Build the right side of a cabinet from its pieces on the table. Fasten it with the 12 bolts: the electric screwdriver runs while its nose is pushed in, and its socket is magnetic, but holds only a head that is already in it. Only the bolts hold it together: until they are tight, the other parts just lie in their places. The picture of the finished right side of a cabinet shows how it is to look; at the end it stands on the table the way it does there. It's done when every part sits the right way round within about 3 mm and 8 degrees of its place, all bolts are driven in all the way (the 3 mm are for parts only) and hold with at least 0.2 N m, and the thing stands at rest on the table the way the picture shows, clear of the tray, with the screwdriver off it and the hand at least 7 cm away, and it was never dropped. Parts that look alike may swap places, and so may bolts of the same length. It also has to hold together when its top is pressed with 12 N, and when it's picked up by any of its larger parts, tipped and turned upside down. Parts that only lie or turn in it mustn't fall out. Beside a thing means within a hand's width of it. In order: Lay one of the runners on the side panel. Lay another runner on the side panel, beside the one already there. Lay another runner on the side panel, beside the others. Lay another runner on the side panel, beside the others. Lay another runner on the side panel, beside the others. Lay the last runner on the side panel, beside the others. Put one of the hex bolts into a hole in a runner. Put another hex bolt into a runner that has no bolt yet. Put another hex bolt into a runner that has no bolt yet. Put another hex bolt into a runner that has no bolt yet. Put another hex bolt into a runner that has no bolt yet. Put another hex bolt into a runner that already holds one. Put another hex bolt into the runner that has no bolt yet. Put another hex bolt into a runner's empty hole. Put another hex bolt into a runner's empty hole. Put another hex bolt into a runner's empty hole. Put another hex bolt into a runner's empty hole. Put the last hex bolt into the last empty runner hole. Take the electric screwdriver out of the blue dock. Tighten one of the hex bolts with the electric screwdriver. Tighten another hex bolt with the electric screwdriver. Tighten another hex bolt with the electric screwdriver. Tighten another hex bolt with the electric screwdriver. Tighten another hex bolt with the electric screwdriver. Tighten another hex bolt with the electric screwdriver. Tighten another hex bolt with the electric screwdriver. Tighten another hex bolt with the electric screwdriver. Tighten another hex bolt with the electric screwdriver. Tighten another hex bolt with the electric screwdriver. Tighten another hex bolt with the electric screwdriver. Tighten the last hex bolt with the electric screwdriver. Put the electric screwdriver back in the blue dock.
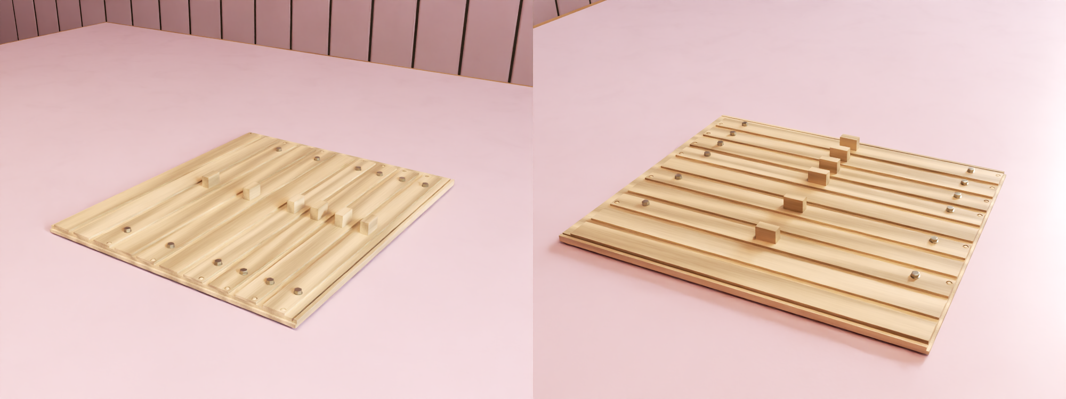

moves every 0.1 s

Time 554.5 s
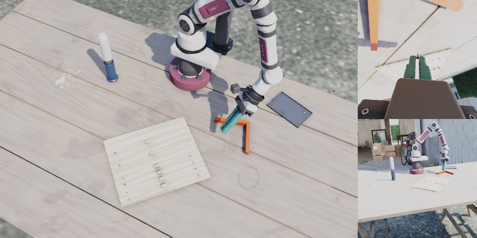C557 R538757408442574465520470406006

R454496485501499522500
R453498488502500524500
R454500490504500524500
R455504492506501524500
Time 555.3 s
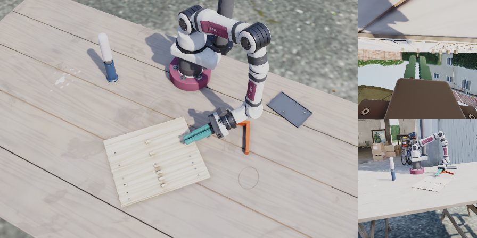C557 R508763401411536473528496404006

R498509500
R500506500
R500505501
hold
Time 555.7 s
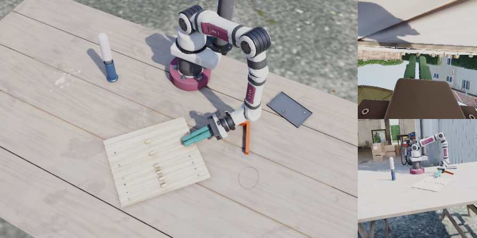C557 R507765401411537472528496404006

hold
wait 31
R500501499500501501500
R501501499499500502500
R500502500
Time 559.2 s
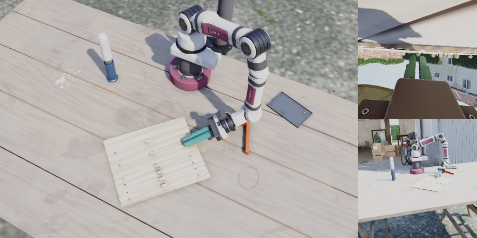C557 R508765401411535473528496404006

R500502501
hold
R500501500
hold
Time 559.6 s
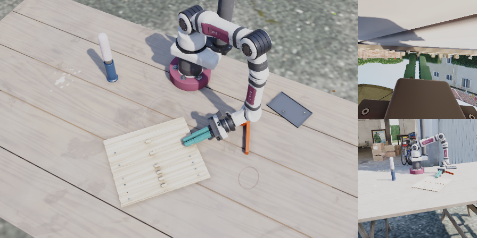C557 R508766401411535472528495404006

R500502500
hold
hold
hold
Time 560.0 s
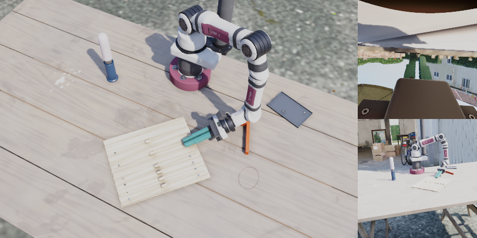C557 R508767401411535472528495404006

hold
hold
hold
hold
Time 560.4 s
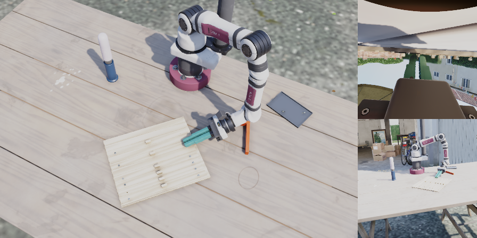C557 R508767401411535472528495404006

hold
hold
hold
R500500500500499500500
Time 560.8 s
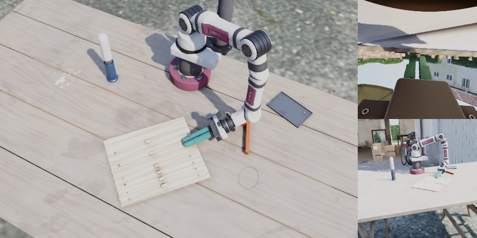C557 R508767401411535472528495404006

R500499500500498500500
R500500500500498500500
R500502500
hold
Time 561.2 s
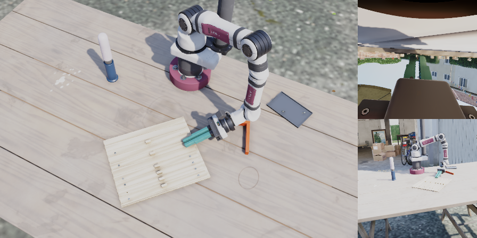C557 R508767401411535470530495405006

R500501500
R500501500
R500501500500500500515
R500501500500500500507
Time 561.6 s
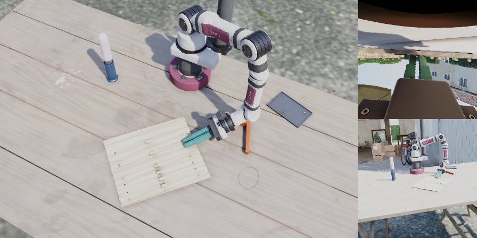C557 R508767401411535470530495405006

hold
hold
hold
hold
